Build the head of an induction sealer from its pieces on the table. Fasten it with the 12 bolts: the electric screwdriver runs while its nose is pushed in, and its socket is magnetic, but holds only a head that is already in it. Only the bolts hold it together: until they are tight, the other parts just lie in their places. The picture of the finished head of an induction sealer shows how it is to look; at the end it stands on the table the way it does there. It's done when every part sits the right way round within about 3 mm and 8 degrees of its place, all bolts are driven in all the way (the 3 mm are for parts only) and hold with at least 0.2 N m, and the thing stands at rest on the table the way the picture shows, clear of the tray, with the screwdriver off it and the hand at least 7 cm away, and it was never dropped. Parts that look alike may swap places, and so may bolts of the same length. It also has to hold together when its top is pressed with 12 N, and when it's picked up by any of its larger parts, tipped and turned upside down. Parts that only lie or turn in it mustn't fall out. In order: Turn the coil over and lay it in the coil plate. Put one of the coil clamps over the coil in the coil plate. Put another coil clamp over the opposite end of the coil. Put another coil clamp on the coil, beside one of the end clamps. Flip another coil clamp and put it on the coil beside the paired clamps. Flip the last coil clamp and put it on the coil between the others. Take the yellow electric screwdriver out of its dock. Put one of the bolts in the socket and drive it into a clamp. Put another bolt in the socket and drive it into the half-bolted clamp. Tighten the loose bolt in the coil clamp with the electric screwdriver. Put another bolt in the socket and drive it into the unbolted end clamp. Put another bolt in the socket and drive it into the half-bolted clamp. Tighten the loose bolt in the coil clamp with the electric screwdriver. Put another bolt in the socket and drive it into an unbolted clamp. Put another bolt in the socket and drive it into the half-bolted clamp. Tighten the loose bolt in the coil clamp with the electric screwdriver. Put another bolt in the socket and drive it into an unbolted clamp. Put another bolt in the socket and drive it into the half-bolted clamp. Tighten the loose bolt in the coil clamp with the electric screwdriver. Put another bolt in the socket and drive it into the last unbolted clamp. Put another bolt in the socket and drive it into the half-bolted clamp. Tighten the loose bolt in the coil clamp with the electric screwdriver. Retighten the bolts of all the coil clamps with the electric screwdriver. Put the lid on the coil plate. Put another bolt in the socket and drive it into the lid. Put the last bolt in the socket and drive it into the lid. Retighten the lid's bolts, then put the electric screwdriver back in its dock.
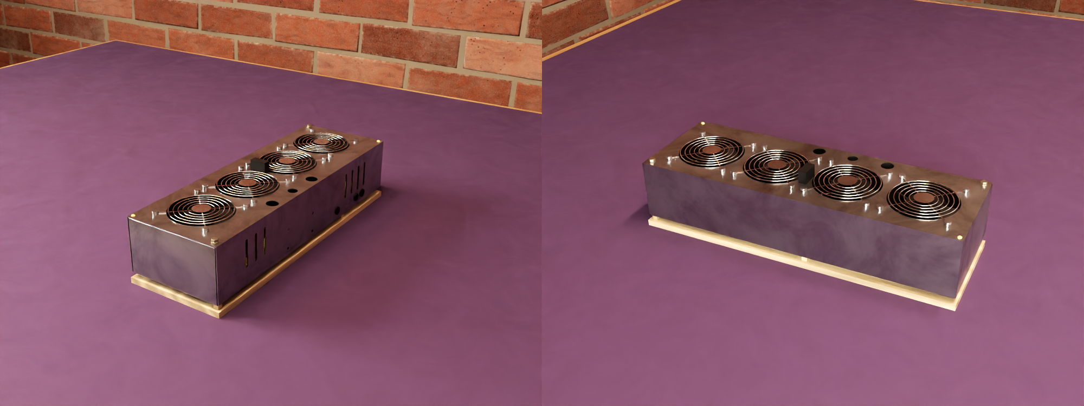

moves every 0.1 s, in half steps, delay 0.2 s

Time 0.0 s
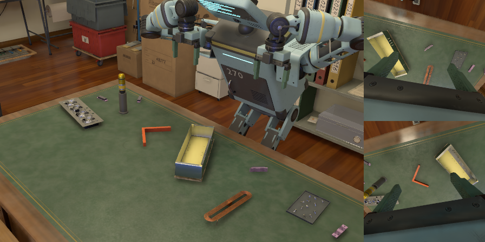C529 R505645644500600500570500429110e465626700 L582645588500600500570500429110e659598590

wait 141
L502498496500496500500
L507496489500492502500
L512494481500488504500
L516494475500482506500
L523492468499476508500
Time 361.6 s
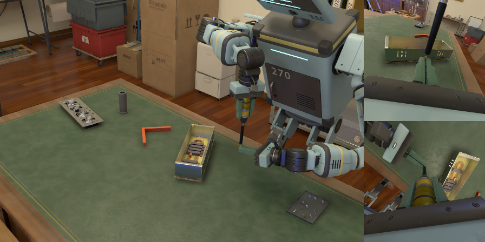C529 R557667564500600500404500471033e528611635 L556702564420517557558500582002e677692547

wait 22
R500500500
R498506498
R498510498
R500508500
R502506500
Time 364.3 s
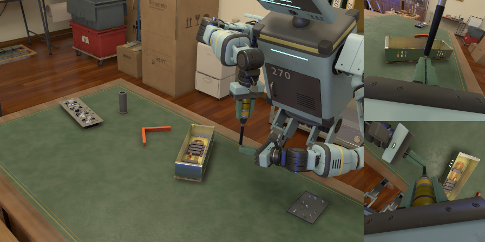C529 R557669563500600500404500471033e528612634 L556702564420518557558500582002e677692547

R502504500
R504504500
R502502502
R498502504
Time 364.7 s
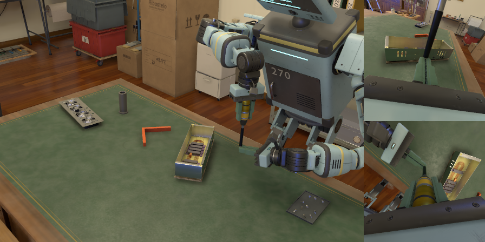C529 R557670563500600500404500471033e528612634 L557702564420518557558500582002e677692547

R494500502
hold
R498500498
R502502496
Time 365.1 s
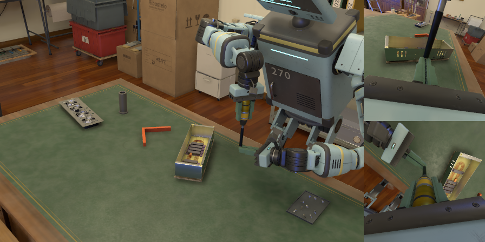C529 R557670564501600500404500471033e527612635 L556702564420518557558500582002e677692547

R504502496
R504502498
R502504502
R500508504
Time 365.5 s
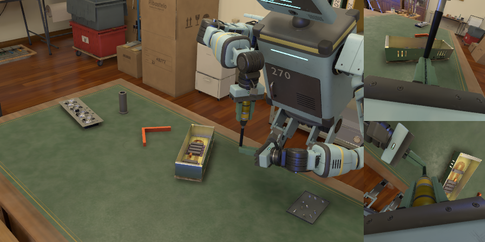C529 R557670563500600501404500471033e528612634 L557702564420518557558500582002e677692547

R498510502
R500510500
R500510498
R500508498
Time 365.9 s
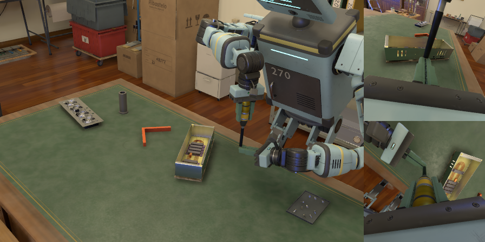C529 R557671563500600500404500471033e528613634 L556702564420518557558500582002e677691547

R500506498
R502504498
R502500500e502494500
R502498500 Le500502502
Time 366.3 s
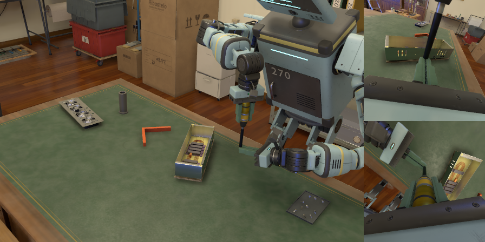C529 R557671563500600501404500471033e528613634 L557702564420518557558500582002e677691547

R500498500e498496504
R500504500 Le502508498
hold
hold
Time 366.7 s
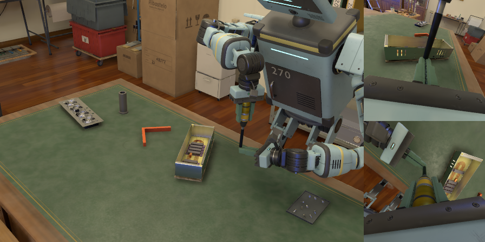C529 R557670563500600501404500471033e528613634 L556702564420518557558500582002e677691548

hold
R500502500
hold
hold
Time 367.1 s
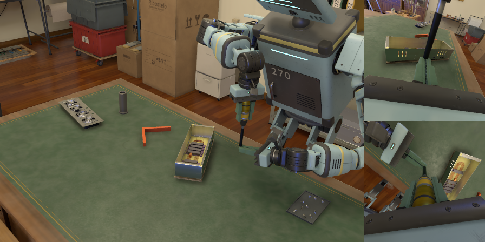C529 R557670563500600501404500471033e528612634 L557702564420518557558500582002e677692547

hold
hold
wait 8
L500500500500500502514
L500500500500500502511
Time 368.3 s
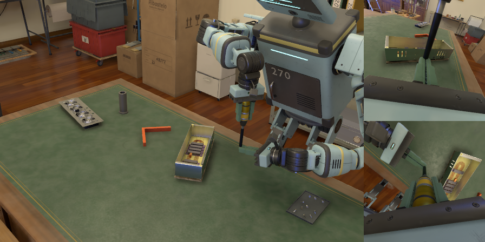C529 R557670563500600501404500471033e528613634 L557702564420518557558500582001e677692547

hold
hold
hold
hold
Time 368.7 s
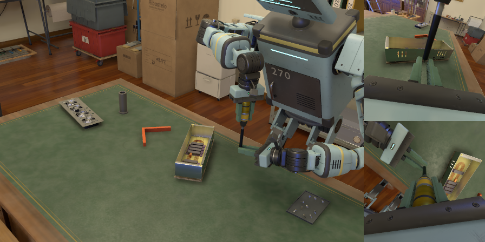C529 R557671563500600500404500471033e528613634 L556702564419517557558501582012e677692548

hold
R500494500
R500488502
R500482502e502484502
R500478500
R502484500
R502492500
